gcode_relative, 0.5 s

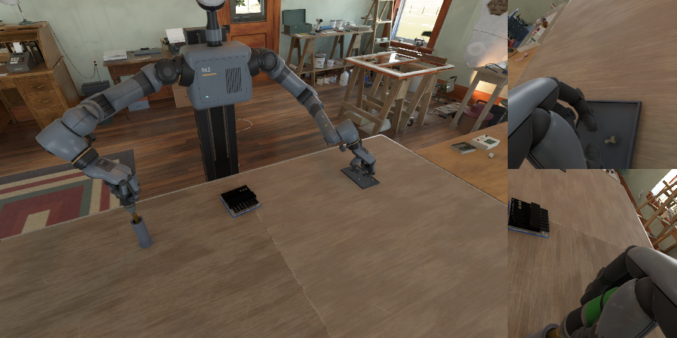R 538 -431 225, 0 0 -100, 48 88 0, 26, tips 17 16 124, 25 59 125, 6 60 124, -14 43 56. L 554 480 25, 0 -1 -100, -73 -68 1, 5, tips 17 -31 107, 25 -61 109, 6 -44 75, -13 -40 67. Base. Camera 1181 -289 722, -74 30 -60, 38 92 -2

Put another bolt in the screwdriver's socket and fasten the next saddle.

T1 G91 G1 X-0.4 Y5.9 Z80.0 A-0.1 B-0.1 C0.5 S11.7
T2 G91 G1 X0.0 Y0.0 Z0.0 A0.0 B0.0 C0.0 S3.9
